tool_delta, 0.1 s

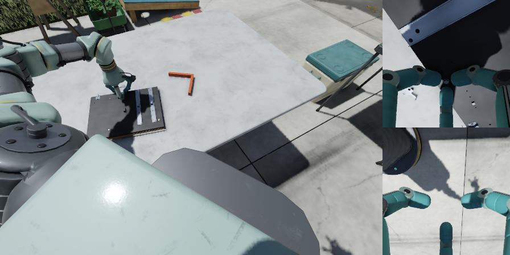R 479 343 71, 0 100 0, 100 0 -7, 43, tips 0 -30 133, 26 15 133, -25 14 133. L -324 589 542, 0 100 -1, 27 -1 -96, 15, tips 0 16 133, 14 -8 133, -13 -8 133. Base. Head 30 59. Camera 1373, 0 85 52, 100 0 0

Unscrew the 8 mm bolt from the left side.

R500500500500500500501t500500500i500500500m500500500 L500500500500500500495t500495500i496503500m504502500 E499500
